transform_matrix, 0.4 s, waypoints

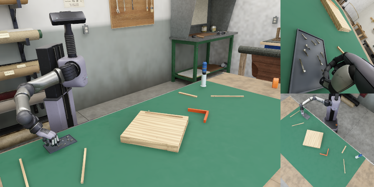R 151 -619 16, 0 0 -100, 100 9 0, 0, tips 15 34 90, 16 46 91, 5 37 56, -8 35 50. Base. Camera 732 -1494 654, -13 92 -37, 99 12 -4
matrix: -0.092 0.996 -0.004 0.151 0.996 0.092 -0.001 -0.619 -0.001 -0.004 -1.000 0.016; gripper: 0.000; thumb: 0.015 0.034 0.090; index: 0.016 0.046 0.091; middle: 0.005 0.037 0.056; ring: -0.008 0.035 0.050
base: 0.000 0.000 0.000

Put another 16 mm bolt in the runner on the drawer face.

matrix: -0.090 0.996 -0.004 0.152 0.996 0.090 -0.001 -0.619 -0.001 -0.004 -1.000 0.020; thumb: 0.015 0.036 0.089; index: 0.016 0.044 0.091; middle: 0.005 0.037 0.057; ring: -0.008 0.035 0.051
base: 0.000 0.000 0.001
